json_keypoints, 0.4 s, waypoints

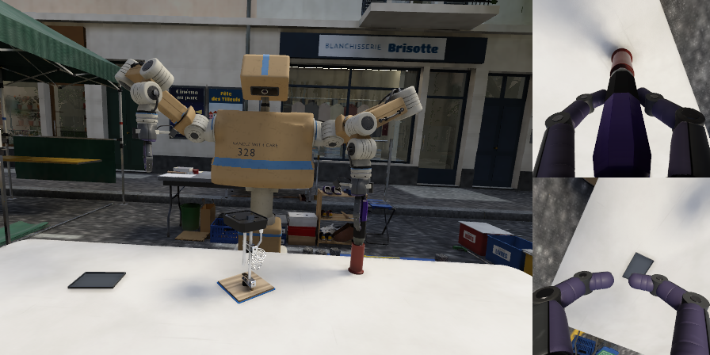R 351 -338 292, 0 0 -100, 87 49 0, 14, tips 0 -16 130, 0 15 131. L 337 324 156, 4 6 -100, -87 50 0, 27, tips 0 23 146, 0 -20 146. Base. Camera 1158 49 409, -99 -3 -14, -4 100 4
{"right": {"points": [351.0, -338.4, 412.0, 336.1, -346.6, 292.0, 366.0, -329.7, 292.1], "thumb": [0.0, -15.8, 130.3], "index": [0.0, 15.2, 130.6]}, "left": {"points": [332.8, 317.0, 275.8, 317.0, 335.8, 156.0, 357.8, 312.5, 156.2], "thumb": [0.0, 23.2, 145.6], "index": [0.0, -20.3, 145.5]}, "base": [0.0, 0.0, 0.000]}

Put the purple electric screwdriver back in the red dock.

{"right": {"points": [351.8, -338.0, 412.5, 336.7, -346.3, 292.5, 366.9, -329.2, 292.6], "thumb": [0.0, -16.4, 130.2], "index": [0.0, 15.3, 130.5]}, "left": {"points": [333.5, 317.0, 275.3, 323.8, 331.8, 155.5, 351.9, 315.8, 155.6], "thumb": [0.0, 8.7, 140.7], "index": [0.0, 0.7, 136.5]}, "base": [0.0, 0.8, 0.000]}
